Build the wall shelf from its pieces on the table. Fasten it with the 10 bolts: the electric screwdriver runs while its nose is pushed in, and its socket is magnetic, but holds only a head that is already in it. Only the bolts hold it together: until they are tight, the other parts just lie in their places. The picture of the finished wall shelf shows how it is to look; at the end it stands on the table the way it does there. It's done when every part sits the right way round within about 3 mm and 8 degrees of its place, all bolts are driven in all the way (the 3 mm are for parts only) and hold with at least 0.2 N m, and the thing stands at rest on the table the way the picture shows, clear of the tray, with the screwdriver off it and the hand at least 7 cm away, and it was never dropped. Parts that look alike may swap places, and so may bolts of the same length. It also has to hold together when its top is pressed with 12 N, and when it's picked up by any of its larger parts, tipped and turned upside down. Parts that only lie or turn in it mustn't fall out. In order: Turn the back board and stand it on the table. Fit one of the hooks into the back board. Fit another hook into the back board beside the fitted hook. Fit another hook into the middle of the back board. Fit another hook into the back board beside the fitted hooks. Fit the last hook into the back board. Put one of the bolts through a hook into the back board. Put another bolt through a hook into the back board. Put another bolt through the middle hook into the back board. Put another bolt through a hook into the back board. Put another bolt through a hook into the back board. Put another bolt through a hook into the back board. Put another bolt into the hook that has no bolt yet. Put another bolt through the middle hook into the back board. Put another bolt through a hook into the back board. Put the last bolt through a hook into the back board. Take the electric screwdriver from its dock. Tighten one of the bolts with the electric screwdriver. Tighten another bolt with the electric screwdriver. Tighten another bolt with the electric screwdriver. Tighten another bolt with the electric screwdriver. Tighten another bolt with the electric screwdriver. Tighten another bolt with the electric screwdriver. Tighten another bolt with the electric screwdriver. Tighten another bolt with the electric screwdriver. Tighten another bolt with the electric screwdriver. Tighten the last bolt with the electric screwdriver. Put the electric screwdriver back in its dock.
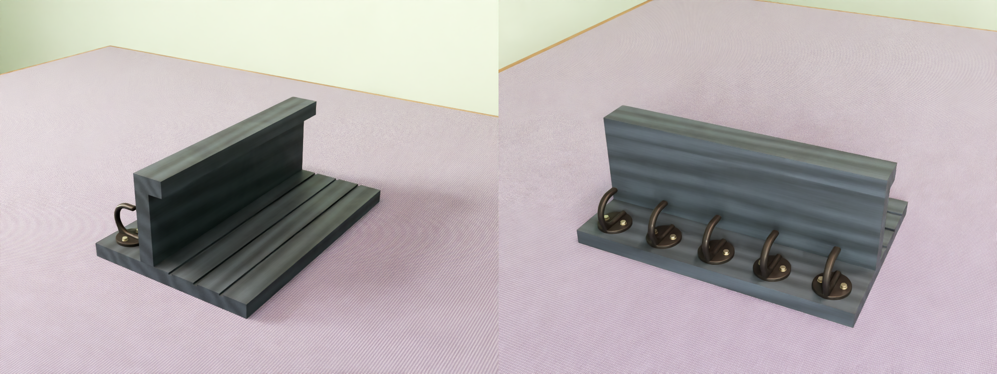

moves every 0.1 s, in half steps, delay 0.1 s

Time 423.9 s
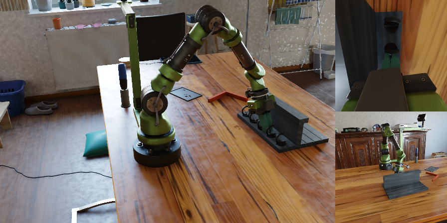C527 R587671538522594475412508452006e530561522

hold
hold
hold
hold
hold
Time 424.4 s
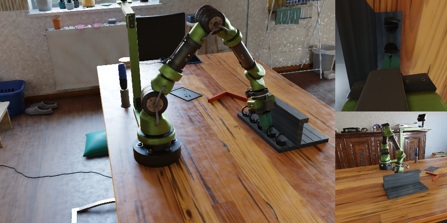C527 R587671538522594475412508452006e530561522

hold
hold
hold
hold
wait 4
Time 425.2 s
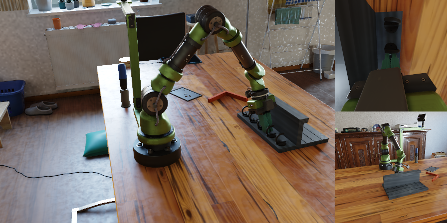C527 R587671538522594475412508452006e530561522

R500500500500500500515
R500500500500500500504
hold
hold
hold
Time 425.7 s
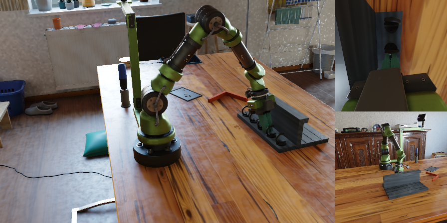C527 R587671538522594475412508452008e530561522

hold
hold
hold
hold
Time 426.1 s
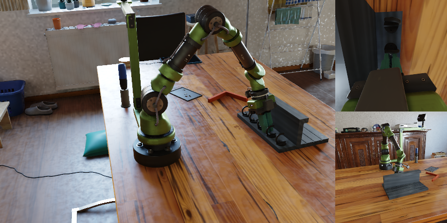C527 R587671538522594475412508452010e530561522

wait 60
R500498500
R499494501
R497486503
R497472506
R492460510
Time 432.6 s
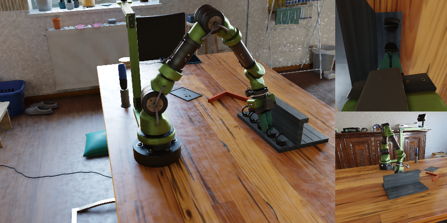C527 R587670538522594475412508452010e529560522

R488452519503498503500
R479454533504496507503
R468460551505494512500e483490496
R459470568506492516500
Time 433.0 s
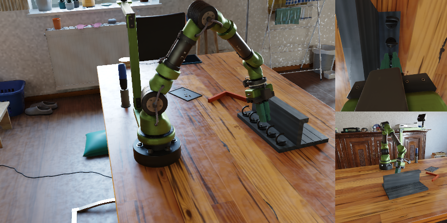C527 R584660542520595477413507451010e523557521

R451484577509490519500
R445494585512488519500
R441500587512488519500
R439500588512488519500
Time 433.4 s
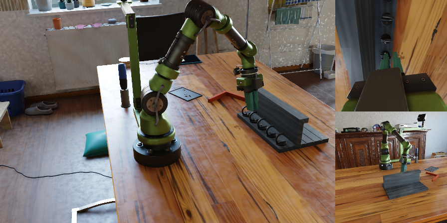C527 R574656558510598484416499445013e522556522

R439504588512488519500
R441506589513488518500e522516515
R442508588516486518500
R444510587516486518500
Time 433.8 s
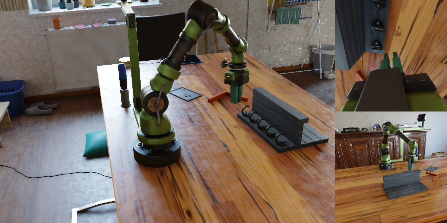C527 R561657577497600493422494438013e525559526

R445512588516486518500
R444512589516486518500
R445512588518486516500
R445514585516486515500e530534530
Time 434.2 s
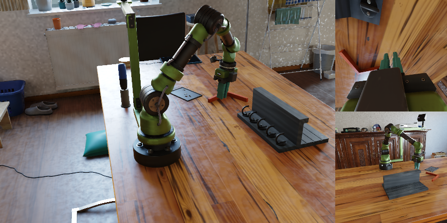C527 R549659596484599504430492429013e531564532

R444516584516488515500
R443520582519488515500
R440524582519486515500
R441528578519486515500
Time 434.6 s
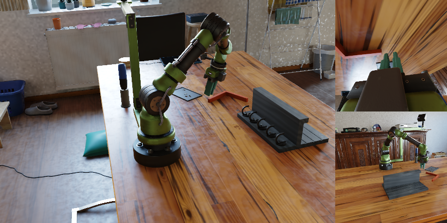C527 R537663614473595514438494421013e536572539

R444532570519488512500
R451532559517490509500
R460526545511494506500e512536525
R473516530507496505500
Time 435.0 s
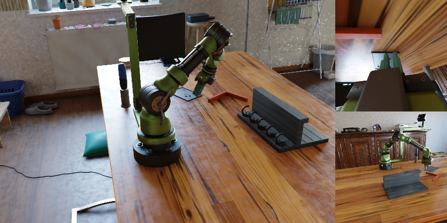C527 R525669629462590522447498415013e540581548

R488508514
hold
R500500500
hold
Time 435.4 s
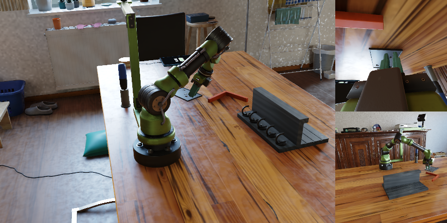C527 R522672633460588524448500414013e541585550

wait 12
R496500504
R488500511
R478500520
R470500527
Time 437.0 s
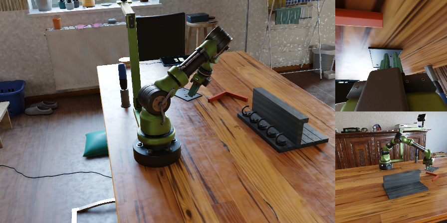C527 R520672634460588524448500414013e540585551

R468502527
R474506521
R485510513
R494510505
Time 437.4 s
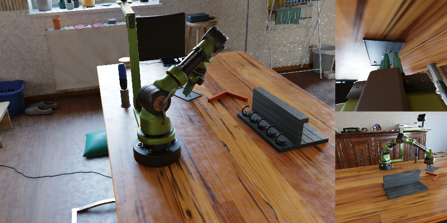C527 R514672639460589524448500414013e537586556

R499510501
R500508500
R500506500
hold
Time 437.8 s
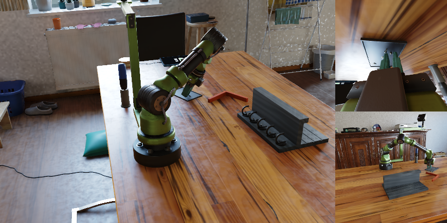C527 R514674640460589524448500414013e537587557

hold
R500500500500500500487
hold
hold
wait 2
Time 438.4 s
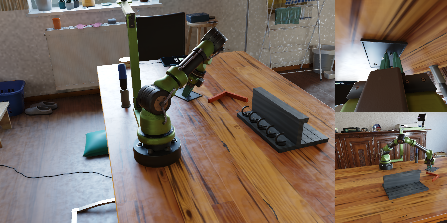C527 R514675640460589524448500414007e537587557

hold
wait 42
R500494500
R501488499
R506476492500502500500
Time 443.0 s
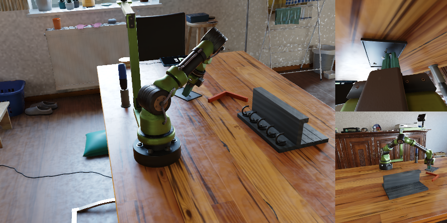C527 R514674640460589524448500415005e537587557

R515466481500506500500
R530456465499510499500
R542454448496514498500
R555458436496516498500e506456432
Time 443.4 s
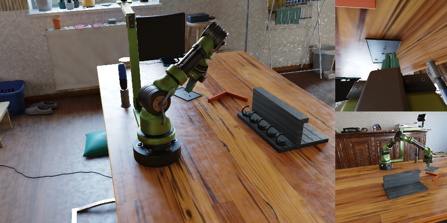C527 R518666635462589526444500417005e537581552

R564466431497518500500
R566470426499518499500
R566470424497518497500
R564470422497518497500
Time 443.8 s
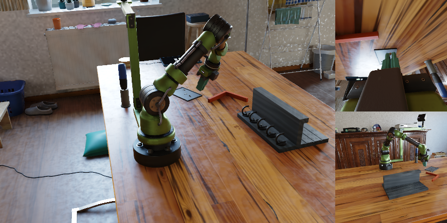C527 R531658620467590530433500426005e538572537

R567470422497520500500e490474430
R569470424497520500500
R566472424499518499500
R564474425499518499500
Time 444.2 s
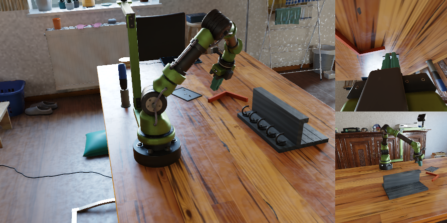C527 R546652603473591533423500437005e535565522

R566476424500518500500
R569478424500518500500e487492450
R569480424500518500500
R569482424500520500500
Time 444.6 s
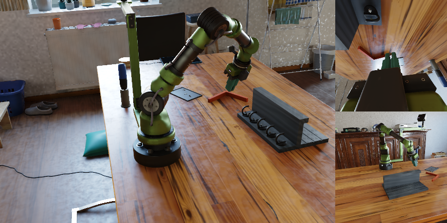C527 R560647587478590536415500447005e531562510

R570484422500520500500
R569486421500518500500
R567486422500518500500e497506464
R569486421500520500500
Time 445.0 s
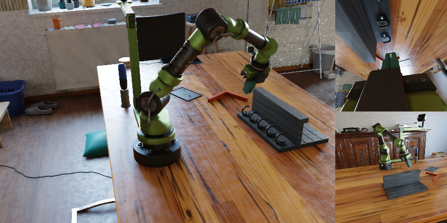C527 R574643570483590539408500460005e529561503

R573484423500520500500
R573486423503518500500
R569490421503518500500
R566498424501518501500e516524470
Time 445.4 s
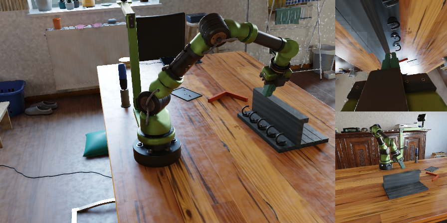C527 R590640553488590543404500473005e530564496

R561506428501518501500
R552516439503516500500
R539522454503512500500
R524522473
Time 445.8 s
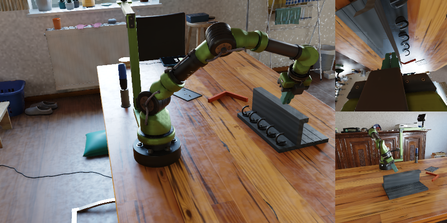C527 R602642539493589546401500485005e534569491

R510520491500504500500
R504514499
R501506501
hold
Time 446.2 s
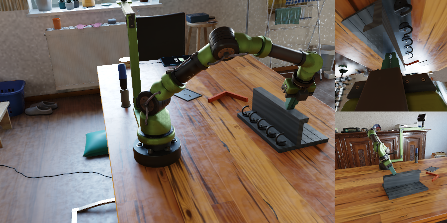C527 R604645537494589546401499488005e536572489

hold
hold
hold
hold
hold
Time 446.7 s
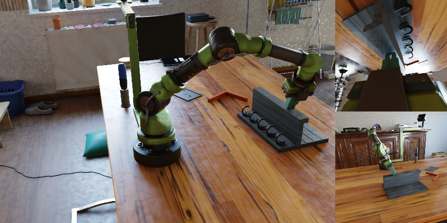C527 R604645537494589546401499488005e536572489

hold
hold
hold
hold
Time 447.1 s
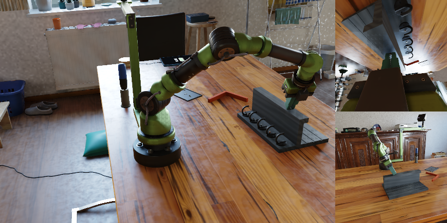C527 R604645537494589546401500488005e536572489

hold
hold
hold
hold
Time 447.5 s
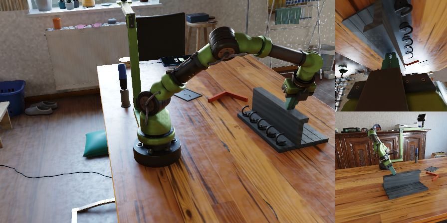C527 R604645537494589546401500488005e536572489

hold
hold
hold
R500502500500500500514
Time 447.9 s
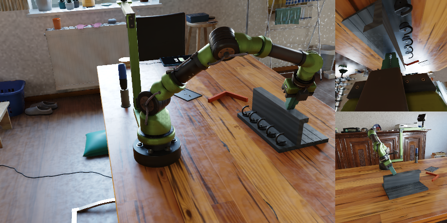C527 R604645537494589546401500488005e536572489

R500502500500500500507
hold
hold
hold
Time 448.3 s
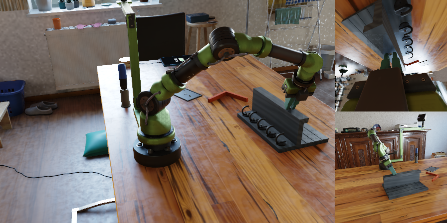C527 R604645537494589546401499488012e536572489

hold
R500500500
R500496497504500499500
R499492493510504499500
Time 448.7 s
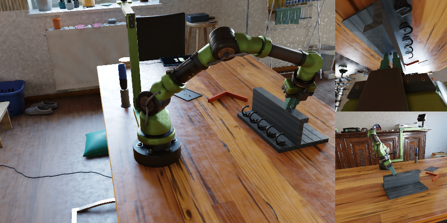C527 R604645537494588546401500488012e536572489

R498488483521508500500
R498484472533512500500
R496486463541516500500
R496488460545516502500e476518444
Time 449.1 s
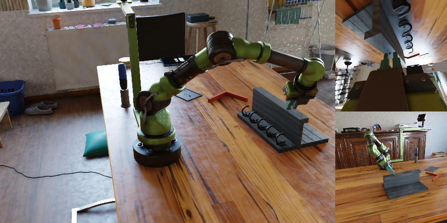C527 R604643532498579562400502495012e533573482

R496492466540514502500e483514461
R495496474531510501500e490512474
R496498487518506502500
R499500496
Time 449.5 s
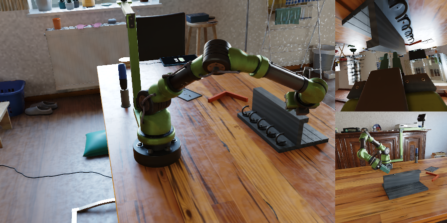C527 R602641526504560580400501505012e529576473

hold
hold
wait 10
R501500510500502500500
R503500521500504500500e502486517
